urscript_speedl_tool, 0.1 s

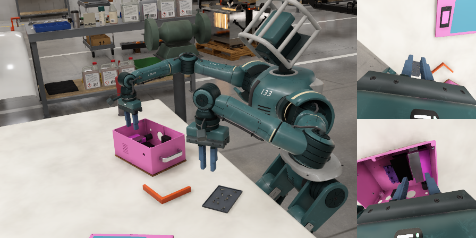R -236 692 1660, 2 100 1, -67 0 75, 43. L 58 567 1038, 0 100 0, -89 0 46, 20. Base. Camera 833, -2 38 93, 100 5 0

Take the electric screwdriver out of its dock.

speedl(in_tool([-0.009, 0.001, -0.105, 0.00, 0.00, 0.00]), a=5) # right
rq_move(154) # right
speedl(in_tool([0.000, 0.000, 0.000, 0.00, 0.00, 0.00]), a=5) # left
rq_move(209) # left
set_base([0.000, 0.000, 0.00])
